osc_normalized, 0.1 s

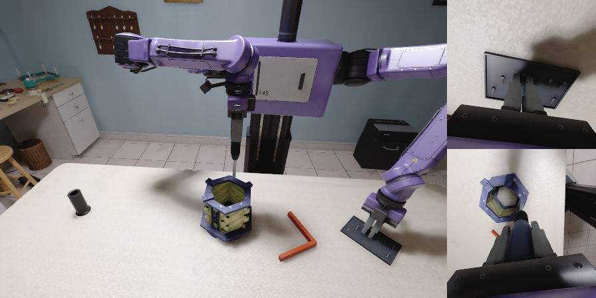R 348 -134 312, 0 2 -100, -100 -7 0, 34. L 396 316 17, 11 -9 -99, 66 75 0, 9. Base. Camera 889 -95 620, -82 -12 -56, -15 99 1

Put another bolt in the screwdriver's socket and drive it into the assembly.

[0.001, -0.002, 0.003, 0.000, 0.000, 0.000, 0.48, 0.000, 0.000, 0.000, 0.000, 0.000, 0.000, 0.80, 0.000, 0.000, 0.000]
